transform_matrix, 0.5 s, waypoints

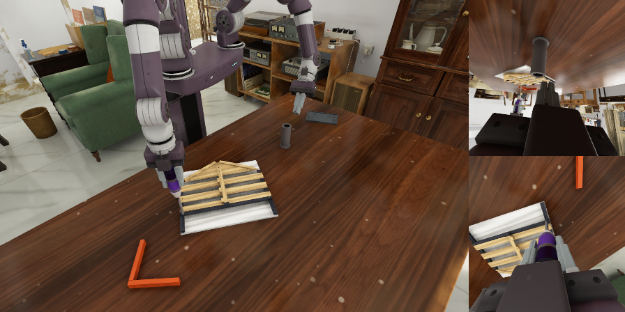R 309 -523 928, 1 -1 -100, -81 -59 0, 35. L 458 49 911, 7 -71 -70, 100 1 9, 2. Base. Camera 753 -846 1423, -44 64 -63, 84 53 -5
right matrix: 0.593 -0.805 0.010 0.309 -0.805 -0.593 -0.006 -0.523 0.011 -0.004 -1.000 0.928; gripper: 0.035
left matrix: 0.050 0.996 0.071 0.458 0.706 0.015 -0.708 0.049 -0.707 0.086 -0.702 0.911; gripper: 0.002
base: 0.000 0.000 0.000

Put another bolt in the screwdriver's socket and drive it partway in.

right matrix: 0.593 -0.801 0.086 0.297 -0.805 -0.591 0.050 -0.532 0.011 -0.099 -0.995 0.929; gripper: 0.000
left matrix: 0.052 0.996 0.072 0.458 0.711 0.014 -0.703 0.048 -0.701 0.088 -0.708 0.911; gripper: 0.000
